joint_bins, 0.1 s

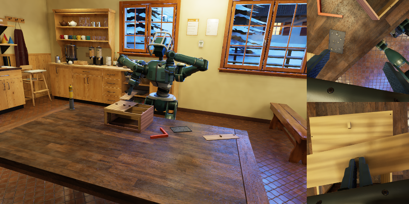R joints 110 8 -112 68 -77 94 135, 545 -87 1009, 5 -31 -95, -99 -16 0, 7. L joints 115 43 -92 96 -70 103 -3, 451 201 1114, 0 0 -100, -85 -53 0, 110. Torso joints 373. Base. Camera 1922 577 1369, -91 -31 -27, -33 94 5

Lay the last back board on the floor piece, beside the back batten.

120 111 127 102 129 131 127 0 128 128 128 128 128 128 128 255 128 128 128 128
